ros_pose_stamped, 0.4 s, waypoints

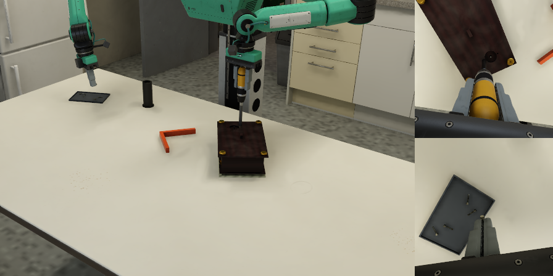R 483 -326 83, -6 15 -99, 35 93 12, 2. L 451 377 233, 0 0 -100, 0 -100 0, 30. Base. Camera 1822 1258 860, -71 -53 -45, -60 80 1
right_pose: {position: {x: 0.4829, y: -0.3261, z: 0.0827}, orientation: {x: -0.173, y: -0.982, z: -0.067, w: 0.041}}
right_gripper: {position: 0.0017}
left_pose: {position: {x: 0.4509, y: 0.3767, z: 0.2331}, orientation: {x: 1.000, y: 0.000, z: 0.002, w: 0.002}}
left_gripper: {position: 0.0300}
base: {forward: 0.0000, left: 0.0000, turn_left: 0.000}

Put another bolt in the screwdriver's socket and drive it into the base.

right_pose: {position: {x: 0.4997, y: -0.2334, z: 0.1116}, orientation: {x: -0.255, y: -0.942, z: -0.177, w: 0.127}}
right_gripper: {position: 0.0000}
left_pose: {position: {x: 0.4524, y: 0.3768, z: 0.2271}, orientation: {x: 1.000, y: 0.000, z: 0.000, w: 0.001}}
left_gripper: {position: 0.0200}
base: {forward: 0.0000, left: -0.0001, turn_left: 0.000}
